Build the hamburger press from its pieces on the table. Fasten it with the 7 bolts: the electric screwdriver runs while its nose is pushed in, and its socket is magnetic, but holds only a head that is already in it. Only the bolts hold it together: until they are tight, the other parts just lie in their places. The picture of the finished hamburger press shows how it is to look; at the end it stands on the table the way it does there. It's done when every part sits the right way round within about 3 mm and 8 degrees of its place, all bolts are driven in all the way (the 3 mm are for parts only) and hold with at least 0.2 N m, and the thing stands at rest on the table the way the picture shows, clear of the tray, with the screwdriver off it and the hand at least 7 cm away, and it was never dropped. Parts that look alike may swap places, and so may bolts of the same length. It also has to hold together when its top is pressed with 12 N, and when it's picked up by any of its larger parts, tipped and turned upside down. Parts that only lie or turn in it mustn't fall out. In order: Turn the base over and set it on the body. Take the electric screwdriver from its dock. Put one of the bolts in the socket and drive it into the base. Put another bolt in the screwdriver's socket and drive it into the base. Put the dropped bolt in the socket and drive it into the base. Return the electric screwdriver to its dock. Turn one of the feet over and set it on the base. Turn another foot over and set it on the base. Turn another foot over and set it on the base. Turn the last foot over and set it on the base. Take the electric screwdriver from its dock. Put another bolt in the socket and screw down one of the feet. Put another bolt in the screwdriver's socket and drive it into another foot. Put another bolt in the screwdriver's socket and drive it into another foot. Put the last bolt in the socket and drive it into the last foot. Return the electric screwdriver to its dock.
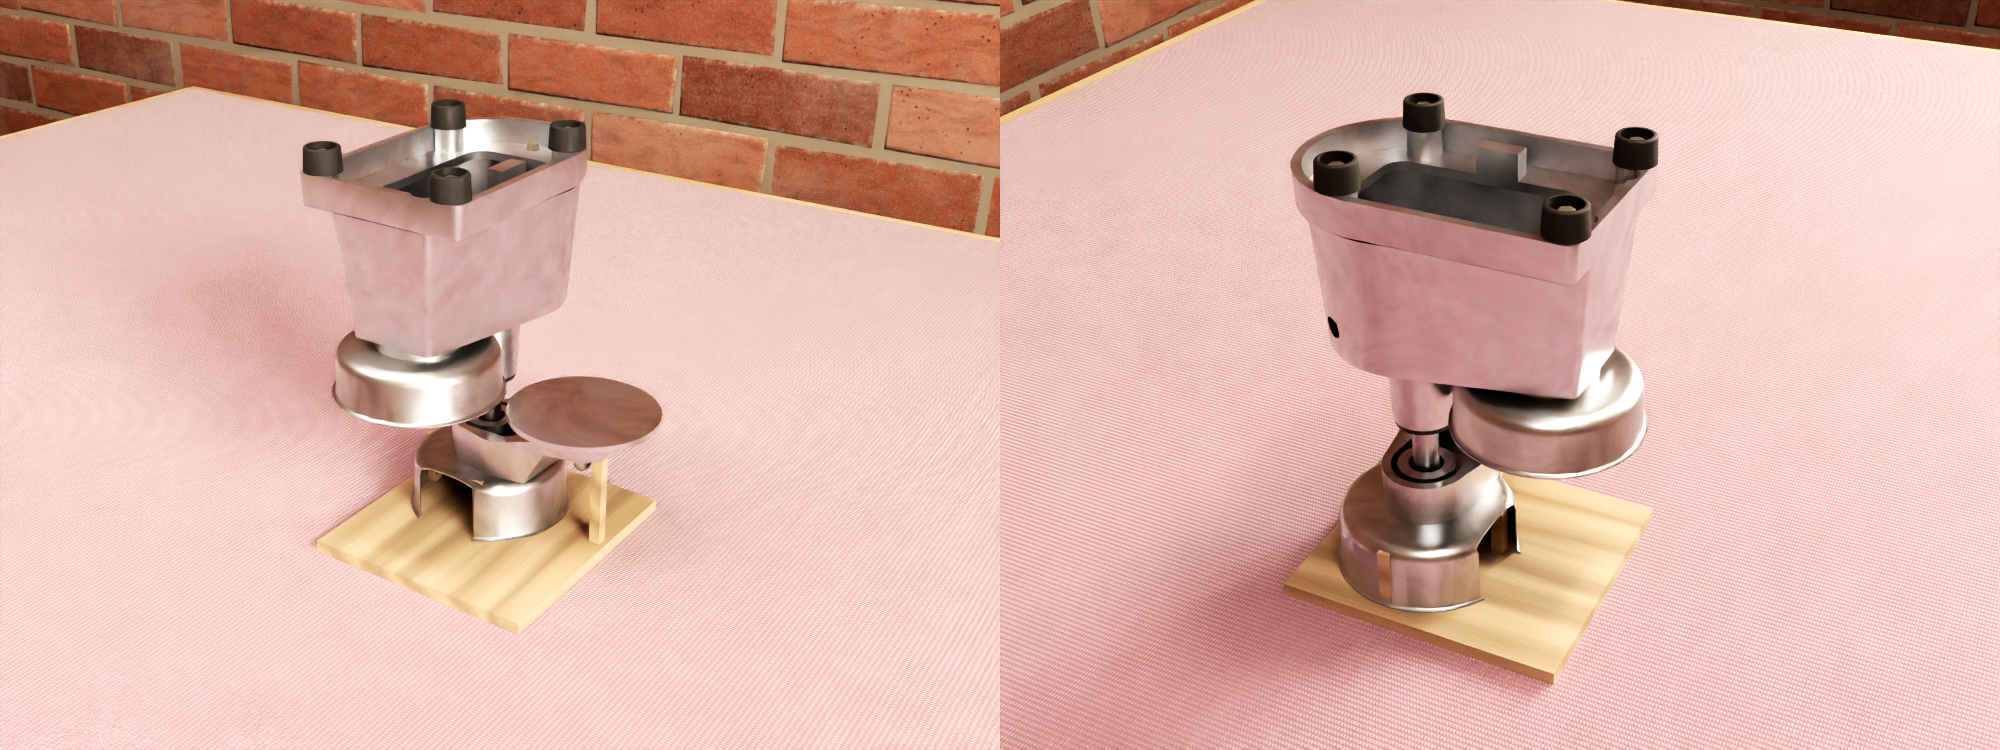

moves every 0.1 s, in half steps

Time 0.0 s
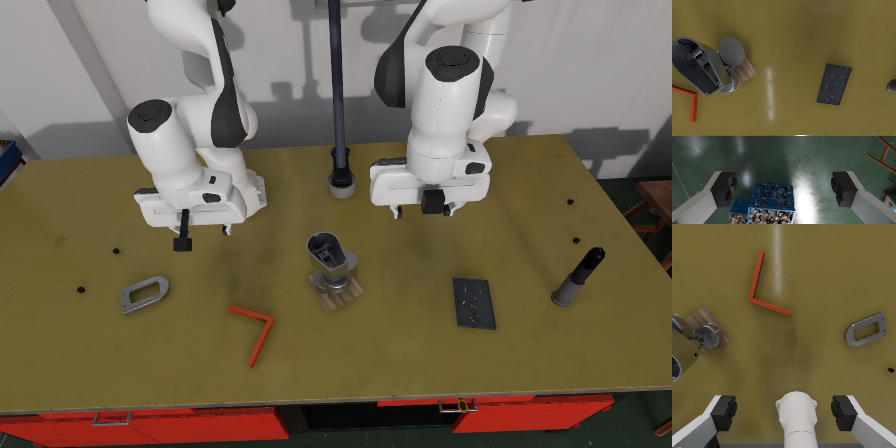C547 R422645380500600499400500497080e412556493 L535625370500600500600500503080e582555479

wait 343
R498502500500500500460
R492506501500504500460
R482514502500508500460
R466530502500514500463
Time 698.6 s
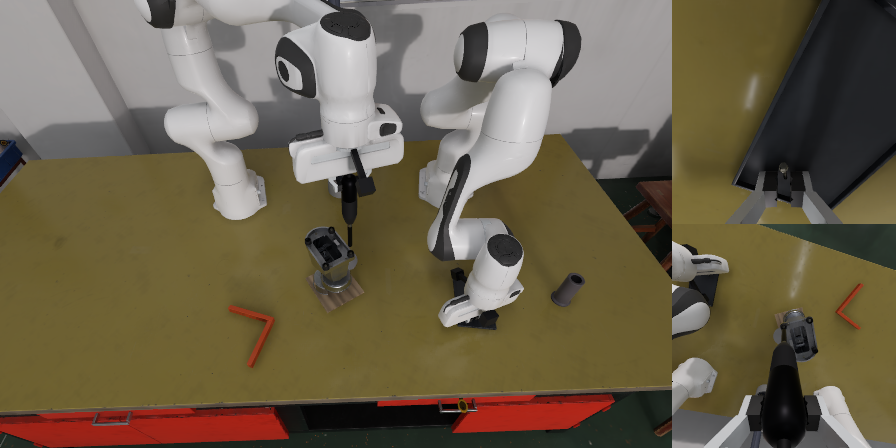C547 R500617382500600498404500472032e418556471 L578719364500600499594500535010e580575427

R500498500
hold
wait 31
L500498500500500500490
R502496500
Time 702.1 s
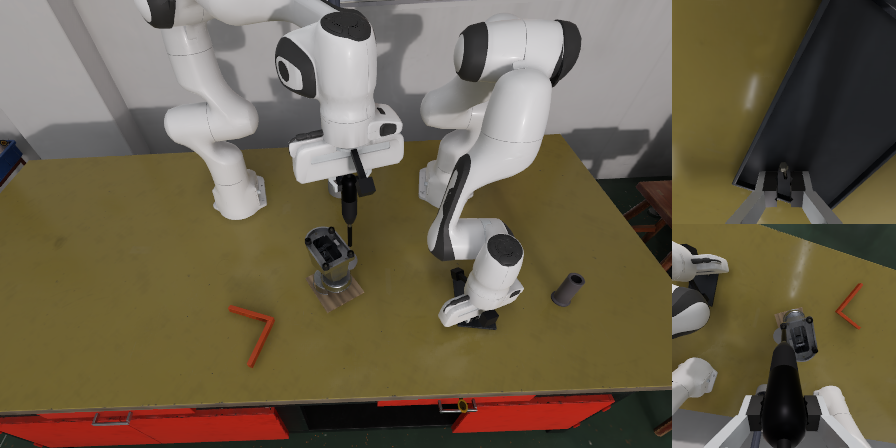C547 R500617383500600498404500472032e418556471 L578718364500600499594500535010e580575427

R504496500
R508496501
R512496503
R514496504
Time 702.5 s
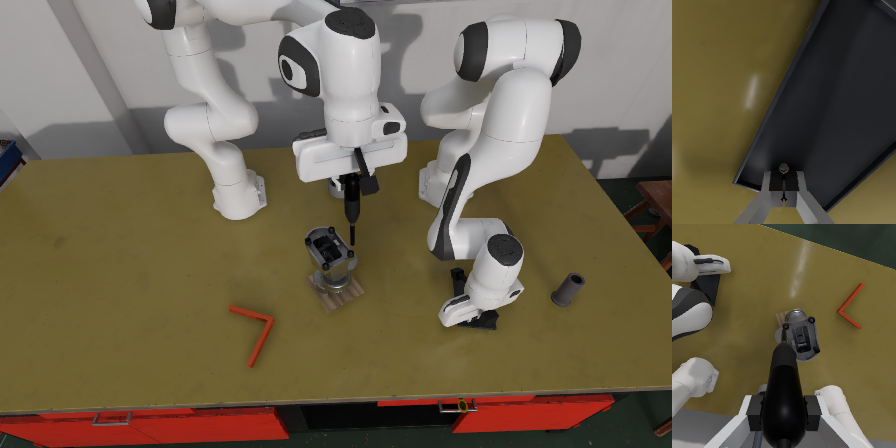C547 R502617383500600499404500472032e419556470 L578718364500600499594500535002e580575427

R514496504
R512494503
R513494505
R514494504 L500496500
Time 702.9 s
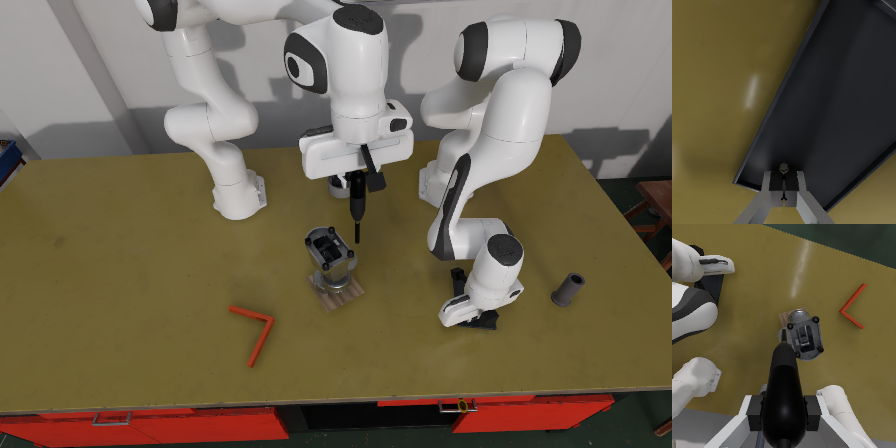C547 R505616384500600498404500472032e419556469 L578718364500600499594500535002e580575427

R512494503 L498488500
R512494503 L496474502502496504500
R513494505 L487462505501492508500
R515496506 L475448511500482514500
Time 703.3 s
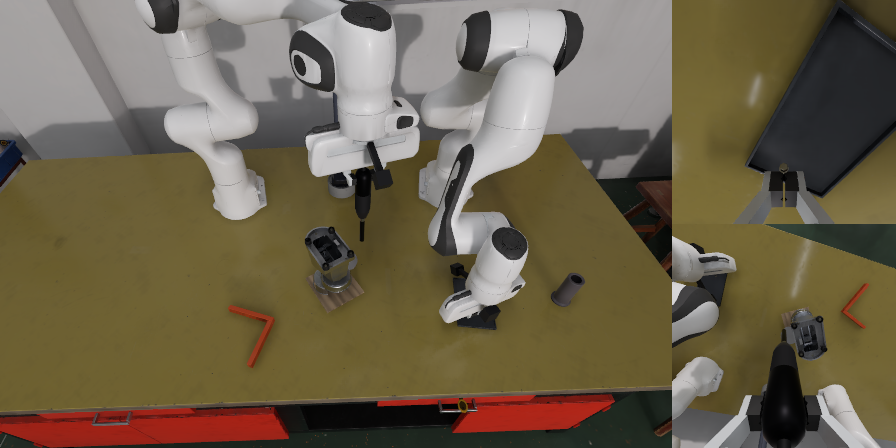C547 R507615384500600498404499472032e420556468 L577714364497600499593503537002e582572431

R515494506 L460438520504474523500
R513496506 L451430527507464531500
R514496504 L444430530510460537500
R514496504 L438436533512458542500
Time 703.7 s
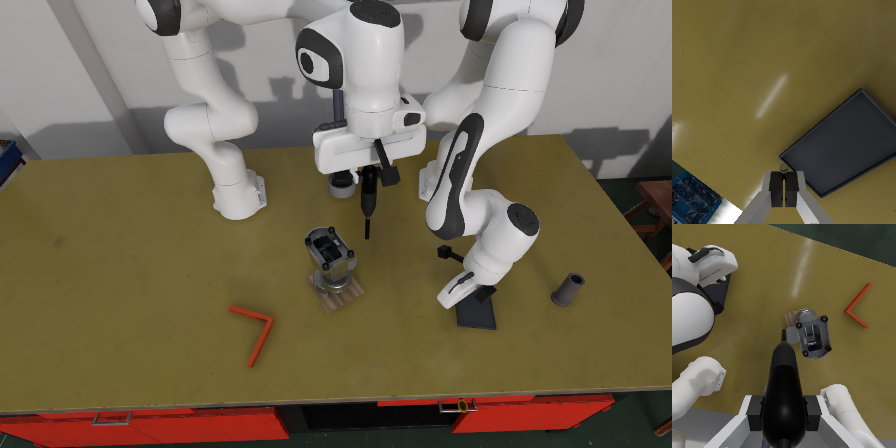C547 R510614385500600498404500472032e420557466 L567700369478597499579519559002e584563443

R514496504 L436442533513460544500
R514496504 L436446533517462544500
R514498504 L440450530519466544500
R513500505 L443454528521468547500
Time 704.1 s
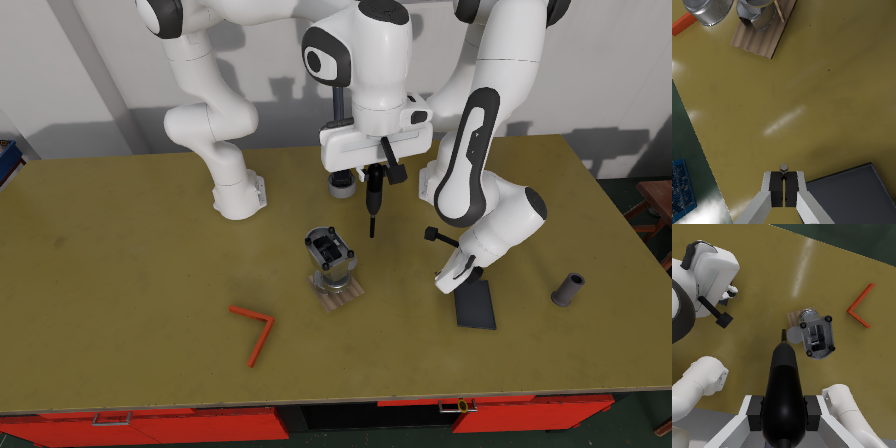C547 R513614386500600498404499472032e421557464 L553688377446584498548532582002e583559455

R514500504 L445456526523470549500
R514500504 L445460526525472549500
R514500504 L445466526527476549500
R513500505 L443468524529478549500
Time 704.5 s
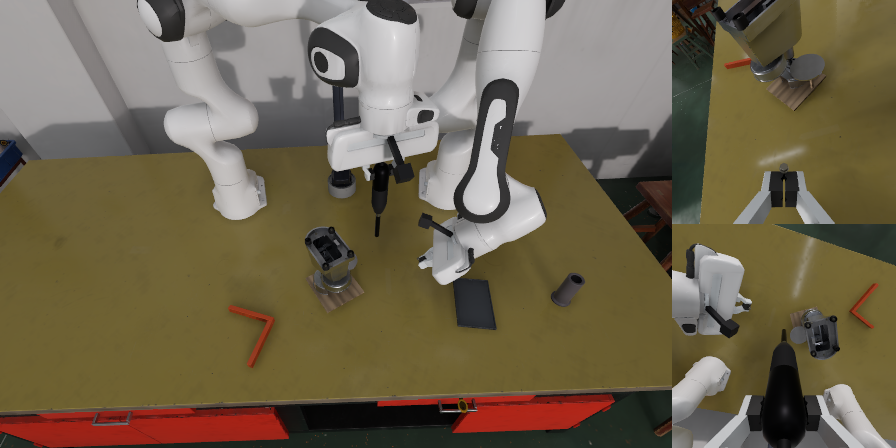C547 R516615387500600498404500472032e422557463 L541680383422562498520527594002e583557459

R514500504 L443470522531480552500
R514502504 L445472522531484552500
R514504504 L447474522529488551500
R512504503 L450478519527490547500
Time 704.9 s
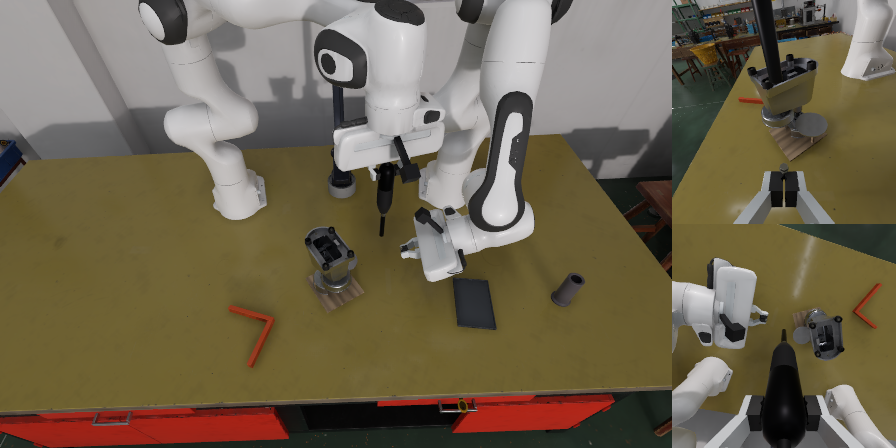C547 R519615388500600498404500472032e423558461 L530675387405532498502510599002e584559455

R510504503 L454484515524492541500
R508506503500498500500 L459490510517496530500
R508510503 L465496504508498517500
R506512501 L476500501503498508500
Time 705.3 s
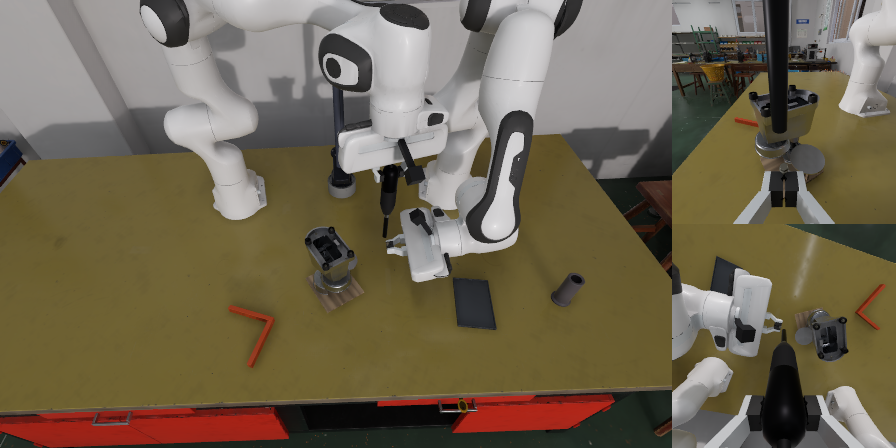C547 R521617388500600498404499471032e423558460 L522673389401515498498500600002e585561449

R502512500 L486502500
R500508500
R500504500
hold
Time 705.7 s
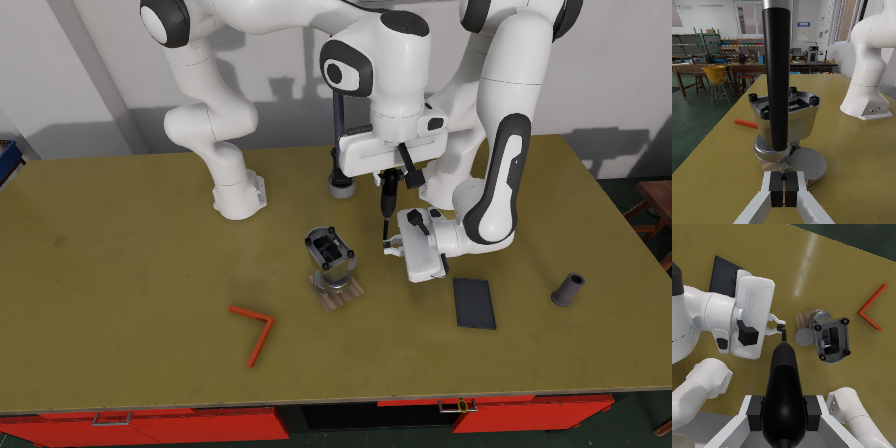C547 R521619388500600498404500471032e423558459 L520673389401514497497500600002e585562448

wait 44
R502502502
R502508502
R502514504
R502518504
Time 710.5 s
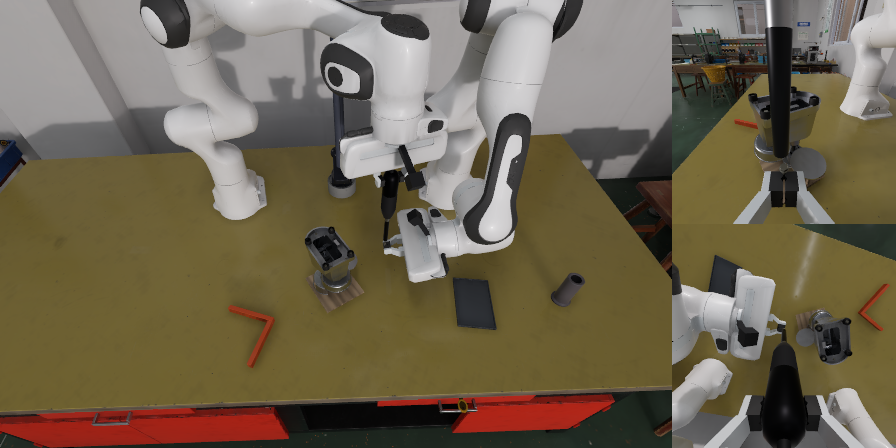C547 R521621389500600498404499471032e424558459 L520673389401514497497500600002e585562448

R502514504
R500506502
R500500500
R500500500
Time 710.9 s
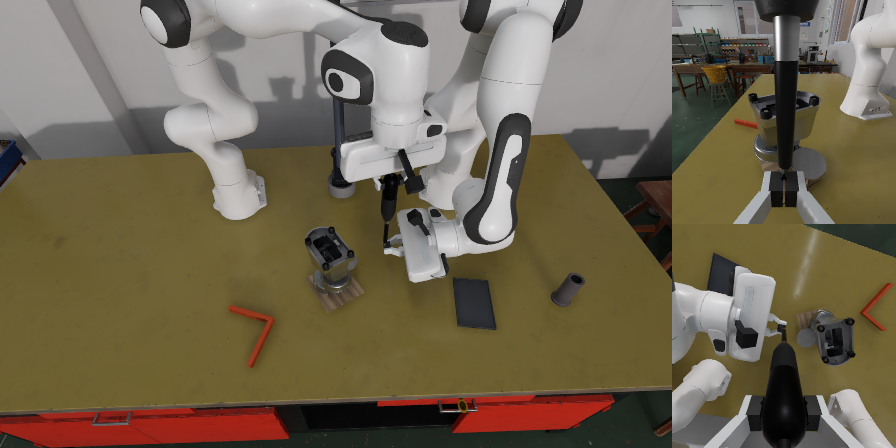C547 R521623389500600498404500471032e424558459 L520673389401514497497500600002e585562448

hold
hold
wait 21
R498500500
R498504500
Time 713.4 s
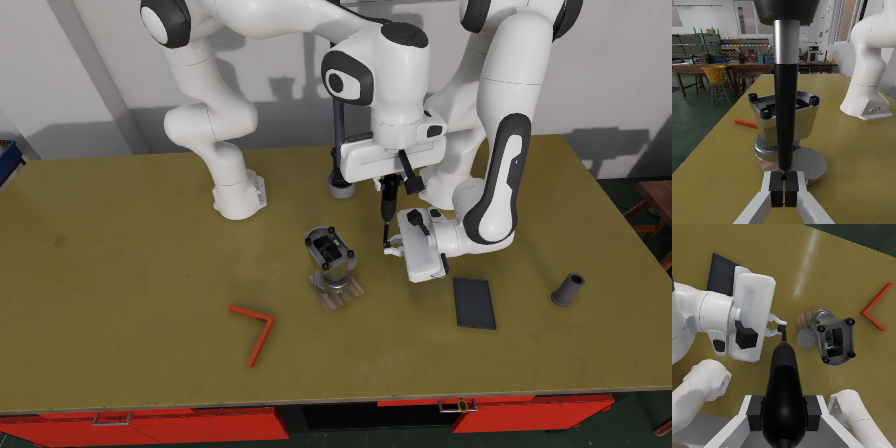C547 R521623389500600498404500471032e424558459 L520673389401514497497500600002e585562448

R500508500
R502510500
R502510500
R500512500 L498496500
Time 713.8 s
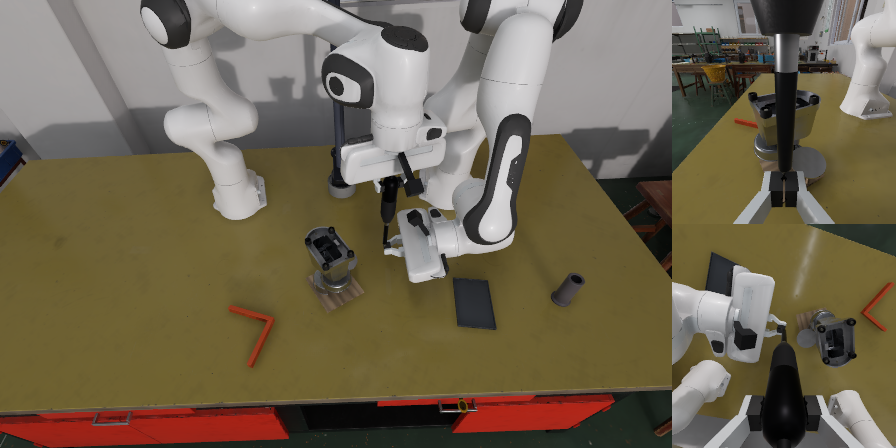C547 R521625389500600498404499472032e424559459 L521673389401514497497500600002e585562447

R500512498
R500512498
hold
R500506500 L500496500
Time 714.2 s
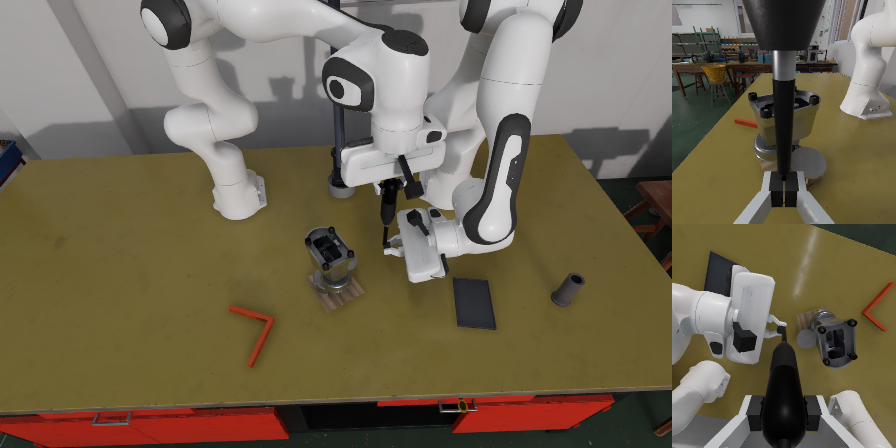C547 R521626389499600499404499471032e424559458 L520673389401515497497500600002e585562447

hold
hold
R500504500
R500500500
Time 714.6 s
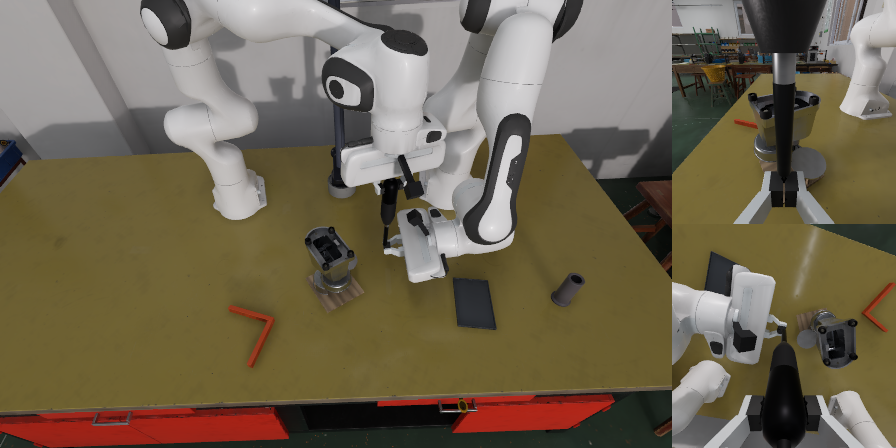C547 R521626389500600499404499471032e424559459 L520673389401514497497500600002e585562447

R500498500
R500498500
hold
hold
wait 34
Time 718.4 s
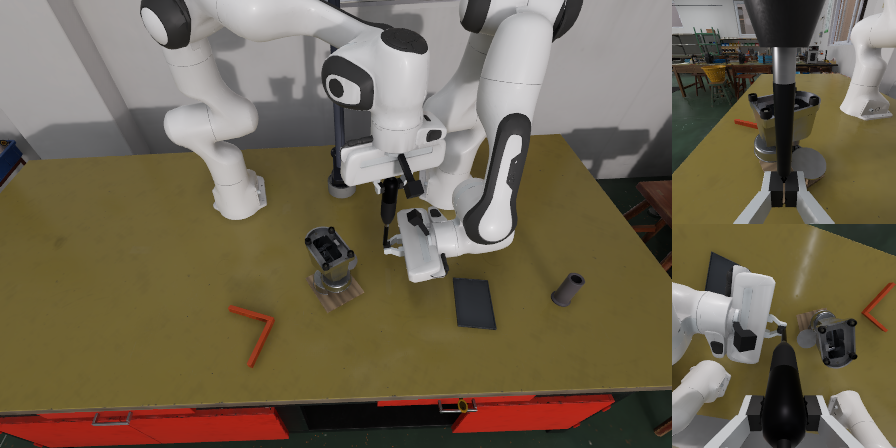C547 R521625389500600499404499471032e424559459 L520673389401514497497500600002e585562448

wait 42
L500500500500500500514
L500500500500500500512
hold
hold
hold
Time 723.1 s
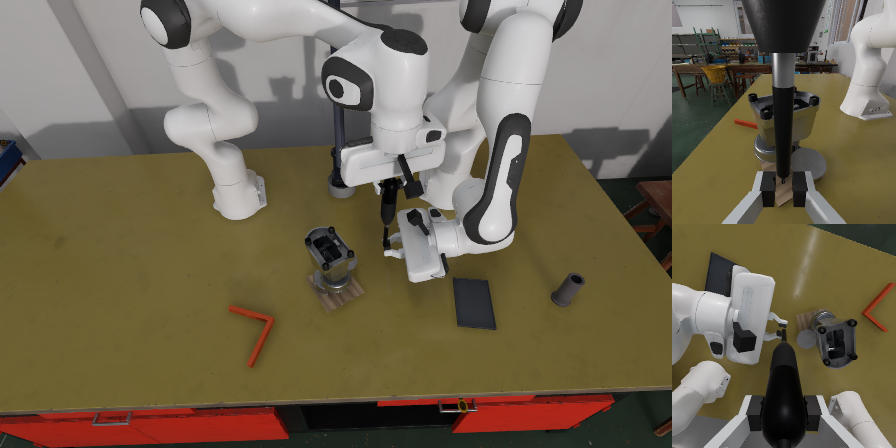C547 R521626389500600498404499471032e424559459 L520673389401514497497500600014e585562448

hold
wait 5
L504498500
R500496500 L508498501
R500490502 L520496500
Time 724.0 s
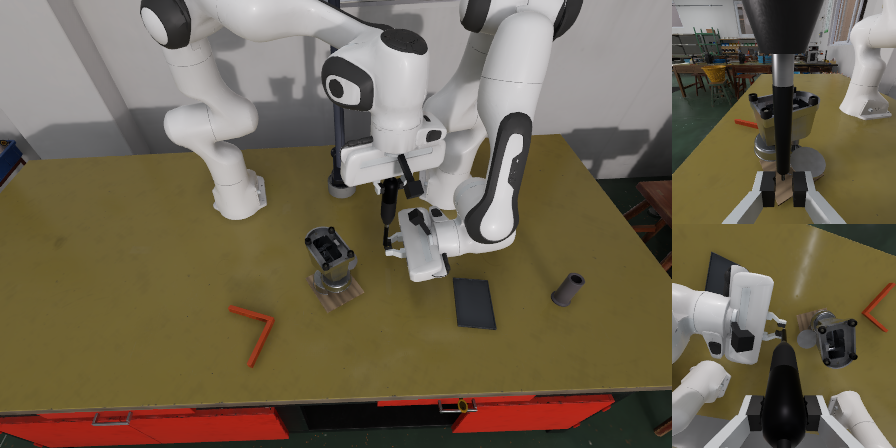C547 R521625389500600498404500471032e424559459 L522673389401514497497500600014e585561448

R500480502 L532492500
R494468501 L546480499500500502500
R482458502 L554468502500500504540
R461456504 L562456503499502506540
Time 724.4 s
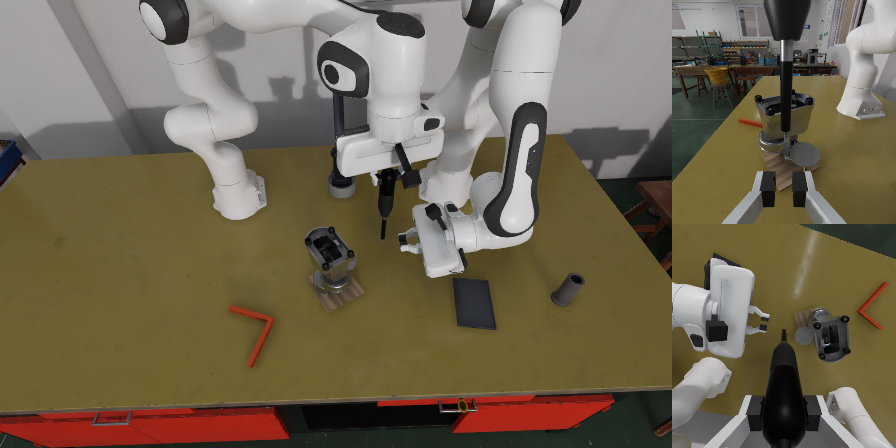C547 R519619390500600498404500471032e423558461 L531668389401513497497500600014e587560452

R439460503 L566444501501502508540
R417472503 L566436501501500510540
R405480506 L564432501499500510529
R395488507e480496588 L562430501499502510500
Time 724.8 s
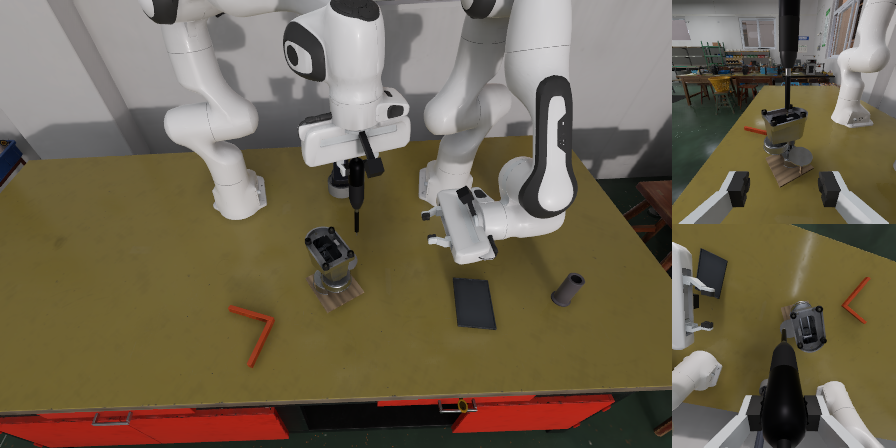C547 R501614391501600498404500471032e418555475 L545655390400507497497500600058e588557462

R395494507 L560430501499502508500
R398502509 L554436500499500508500
R404512510 L548444499499500508500
R423518508 L538458500
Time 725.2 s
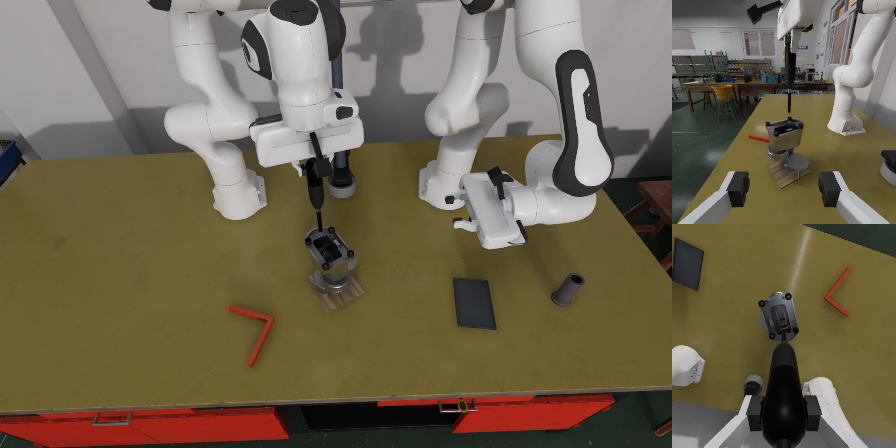C547 R481615393501600498404500471032e414556492 L556642390400502497497500600058e587555470

R443522506 L524472499500502504500
R467520504 L512486499
R486516502
R498510500
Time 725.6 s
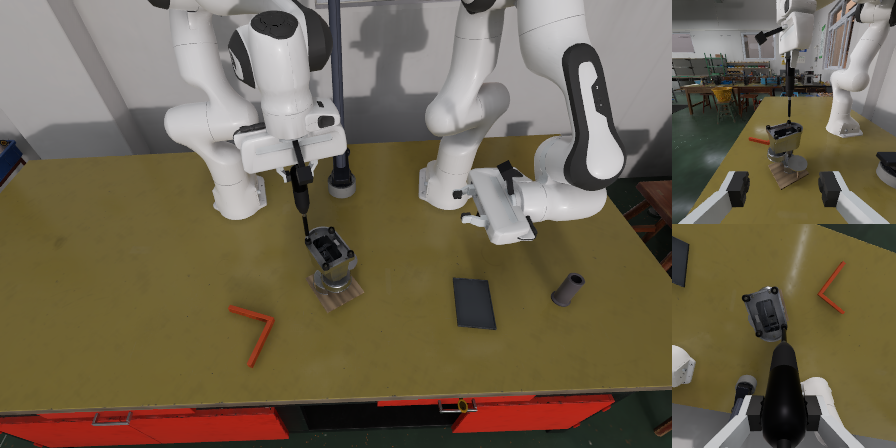C547 R475619393500600498404500472032e412557497 L558640390400501498498500600058e587555471

R500506498
hold
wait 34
R500500500
R500502500
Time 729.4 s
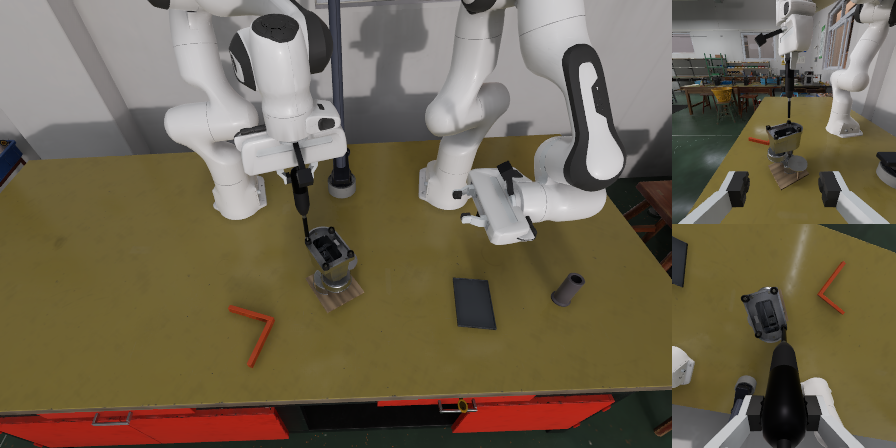C547 R475620393500600498404499471032e412557496 L558640390400500498498500600058e587555471

R500504498
R500506498
R500506500
R500504502
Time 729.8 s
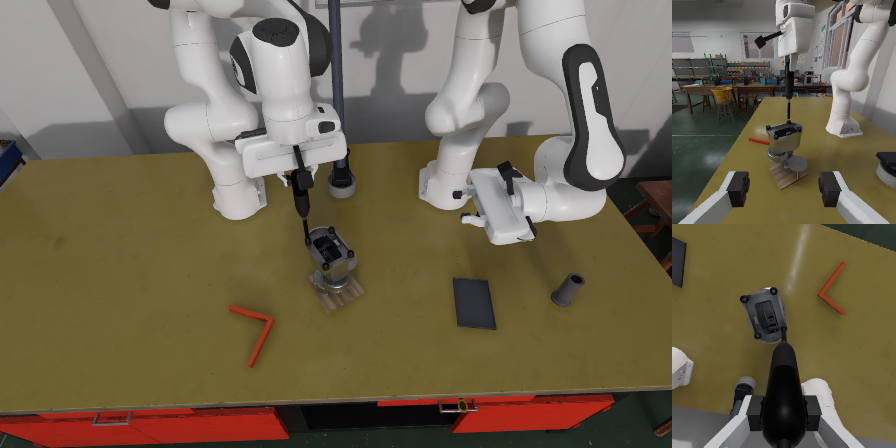C547 R475621393500600499404499472032e413557496 L558640390400500498498500600058e587555471

R500504502
R500506502
hold
hold
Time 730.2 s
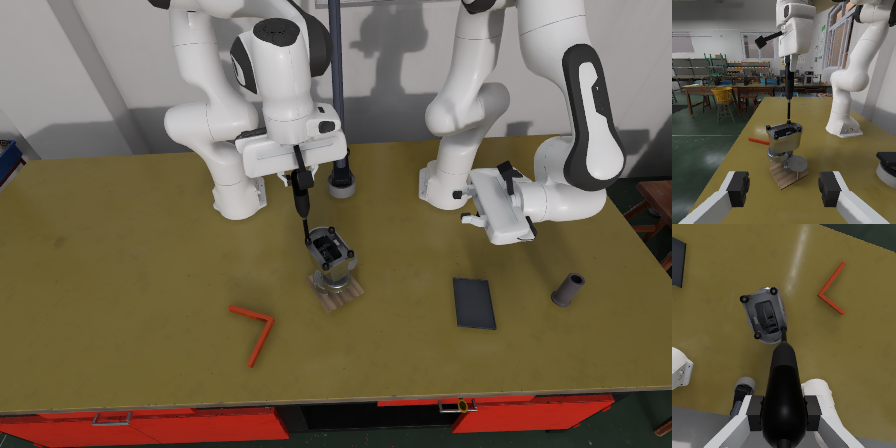C547 R475621393500600498404499471032e412557496 L558640390400500498498500600058e587555471

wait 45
R500502500
R500500500
R500498500
R500498502
hold
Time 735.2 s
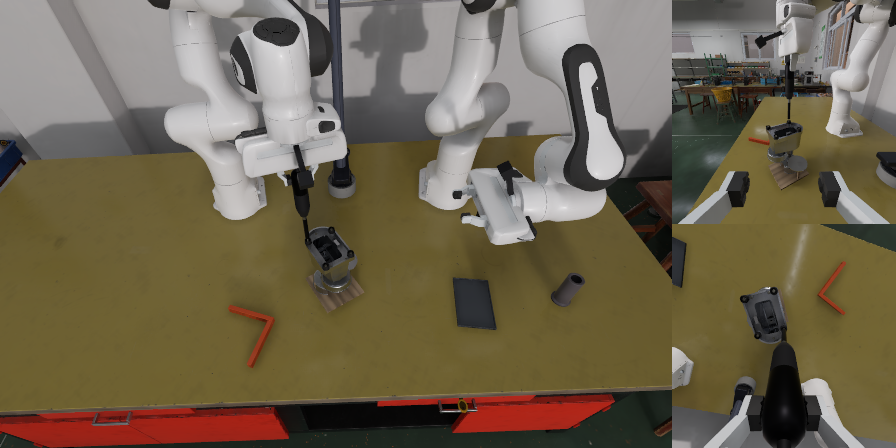C547 R475621393500600498404499471032e412557496 L558640390400500498498500600058e587555471

hold
R500500500
R500504500
hold
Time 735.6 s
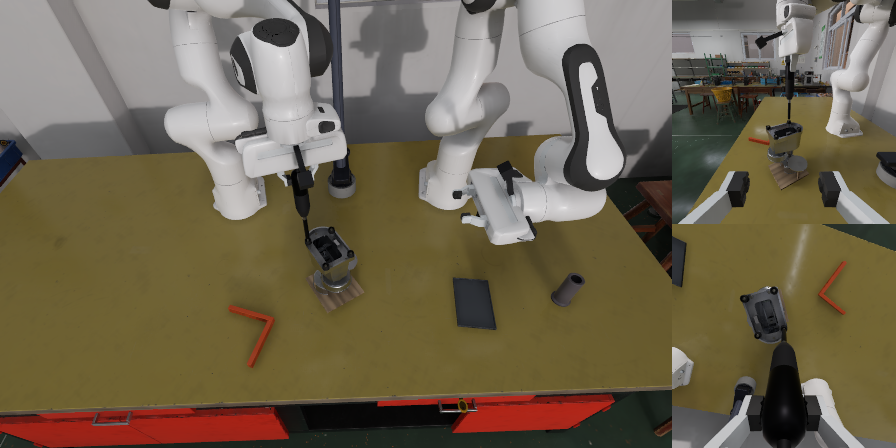C547 R475622393500600498404499471032e412557496 L558640390400500498498500600058e587555471

R500504500
hold
hold
hold
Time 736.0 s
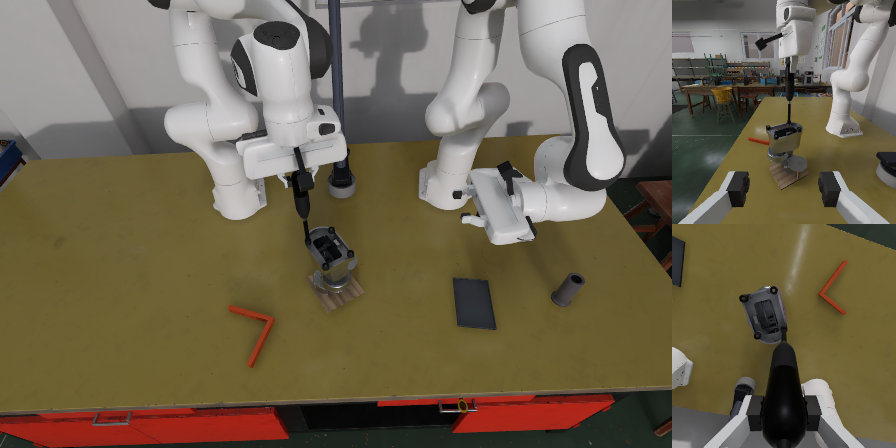C547 R475623393500600499404499471032e412557496 L558640390400500498498500600058e587555471

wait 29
R500500502
R500502502
R502504500
hold
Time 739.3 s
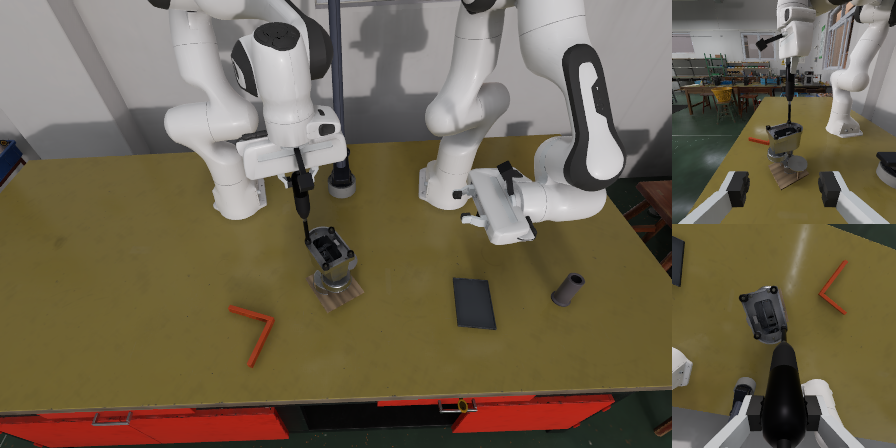C547 R475623393500600498404499471032e412557496 L558640390400500498498500600058e587555471

R500500500
hold
hold
hold
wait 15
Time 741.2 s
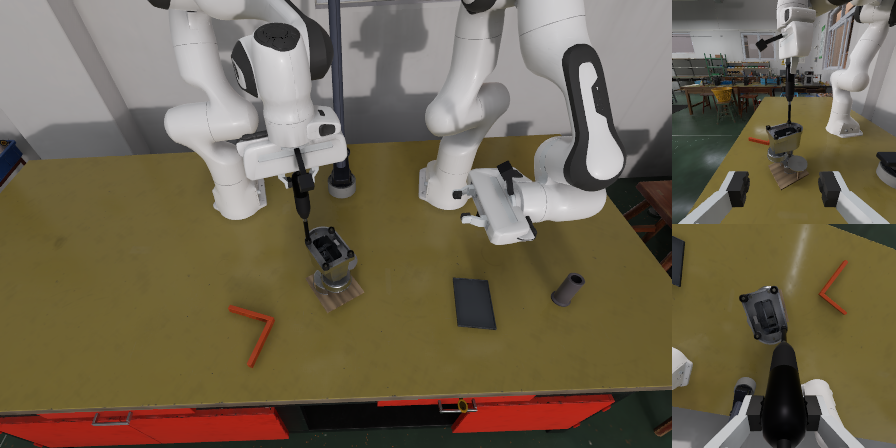C547 R475623393500600498404500471032e412557496 L558640390400500498498500600058e587555471

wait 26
R500502498
R500502496
R499502494
R499502494
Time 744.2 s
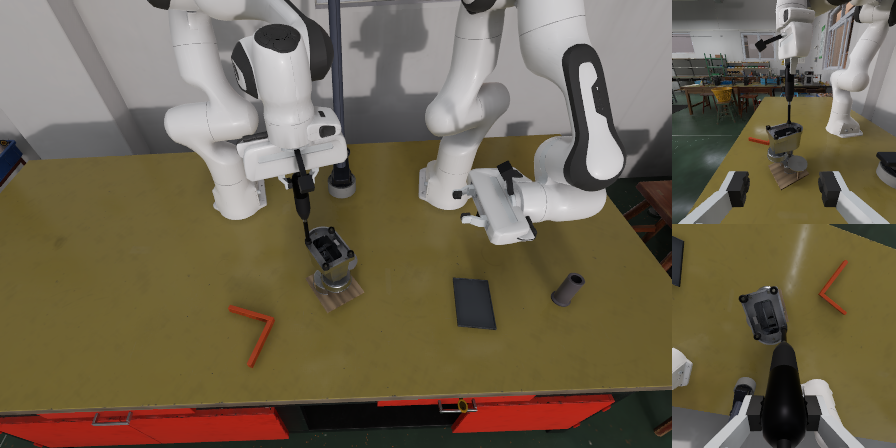C547 R475623393500600499404499471032e413557495 L558640390400500498498500600058e587555471

hold
hold
R500502500
R502504504
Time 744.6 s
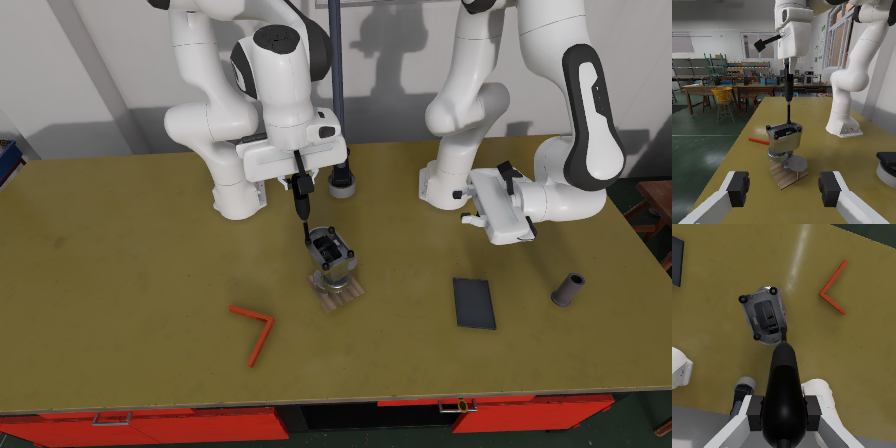C547 R475623392500600500404500471032e413557495 L558640390400500498498500600058e587555471

R501504506
hold
hold
hold
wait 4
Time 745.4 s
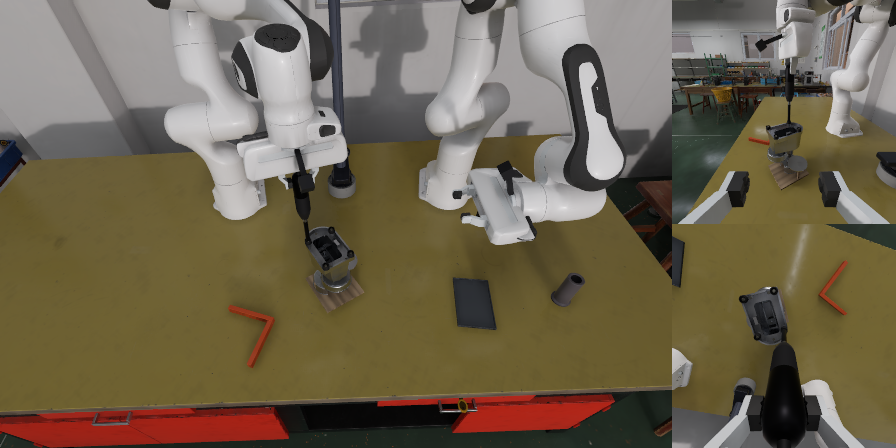C547 R475623393500600498404499471032e413557496 L558640390400500498498500600058e587555471

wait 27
R500506500
R500508500
R500510500
R500510500
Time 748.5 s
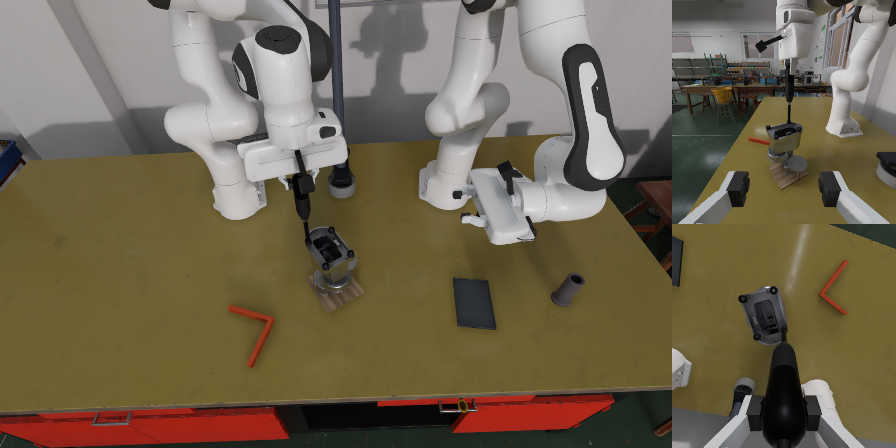C547 R475624393500600499404499471032e413557495 L558640390400500498498500600058e587555471

R500510500
R500510500
hold
hold
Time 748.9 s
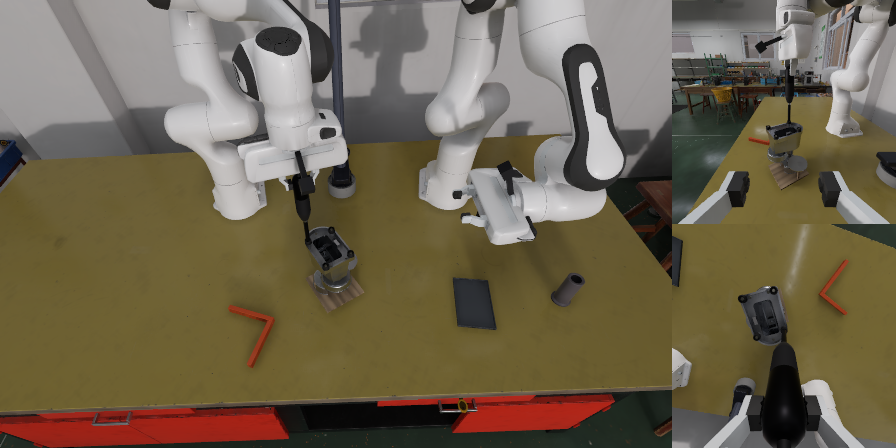C547 R475624393500600499404499471032e413557495 L558640390400500498498500600058e587555471

hold
hold
R500508500
hold
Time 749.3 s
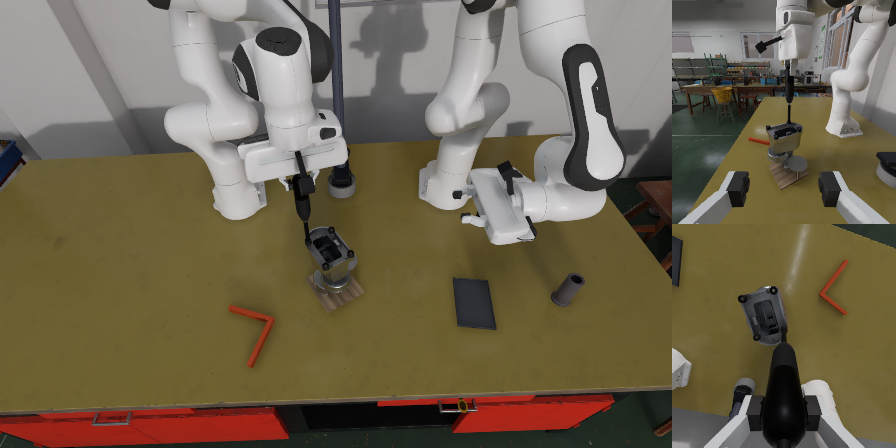C547 R475625393500600499404499471032e413557495 L558640390400500498498500600058e587555471

hold
R500508500
hold
hold
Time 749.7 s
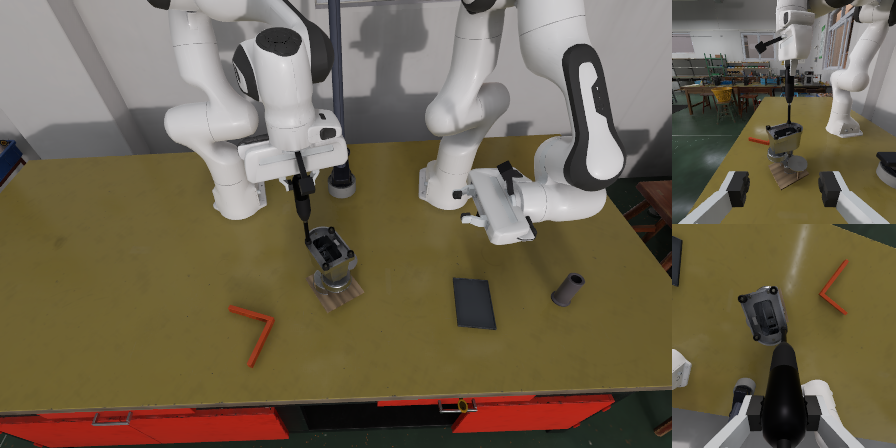C547 R475625393500600499404499471032e413557495 L558640390400500498498500600058e587555471

hold
hold
hold
R500508500
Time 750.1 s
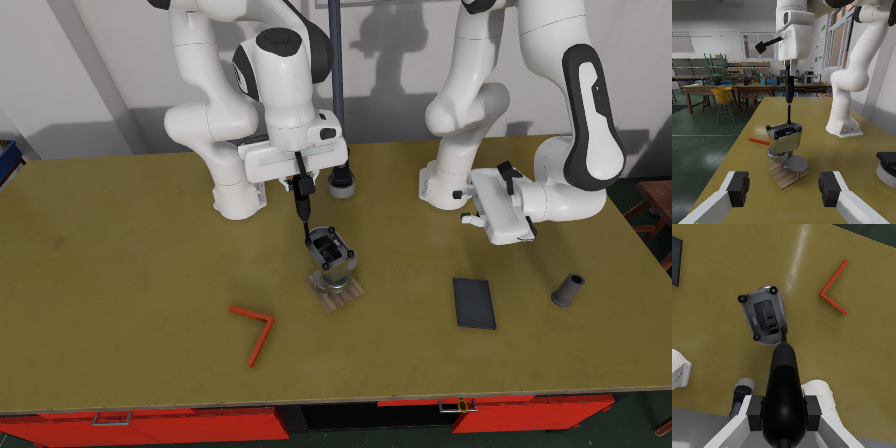C547 R475625393500600499404499471032e413557495 L558640390400500498498500600058e587555471

hold
hold
hold
hold
